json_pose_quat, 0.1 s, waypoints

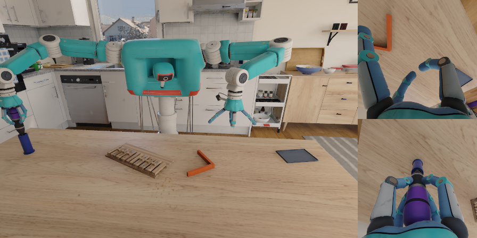R 407 -641 176, 0 -1 -100, 18 98 -1, 29, tips 0 -21 123, 21 0 122, 0 21 122, -20 0 122. L 343 361 165, 0 0 -100, -100 0 0, 12, tips 0 13 111, 96 0 109, 0 -13 111, -96 0 108. Base. Camera 1140 234 535, -91 -12 -40, -13 99 -2
{"right": {"position": [0.407, -0.641, 0.176], "rotation": [0.003, 0.088, 0.996, -0.004], "gripper": 0.029, "thumb": [0.000, -0.021, 0.123], "index": [0.021, 0.000, 0.122], "middle": [0.000, 0.021, 0.122], "ring": [-0.020, 0.000, 0.122]}, "left": {"position": [0.343, 0.361, 0.165], "rotation": [0.002, 0.707, -0.707, 0.001], "gripper": 0.012, "thumb": [0.000, 0.013, 0.111], "index": [0.096, 0.000, 0.109], "middle": [0.000, -0.013, 0.111], "ring": [-0.096, 0.000, 0.108]}, "base": [0.000, 0.000, 0.000]}

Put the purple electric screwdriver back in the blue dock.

{"right": {"position": [0.407, -0.642, 0.175], "rotation": [-0.002, 0.084, 0.996, -0.009], "gripper": 0.014, "thumb": [-0.001, 0.001, 0.110], "index": [-0.003, 0.006, 0.109], "middle": [-0.006, -0.011, 0.102], "ring": [0.011, 0.006, 0.102]}, "left": {"position": [0.344, 0.361, 0.166], "index": [0.096, 0.000, 0.108], "ring": [-0.096, 0.000, 0.109]}, "base": [0.000, 0.000, -0.001]}
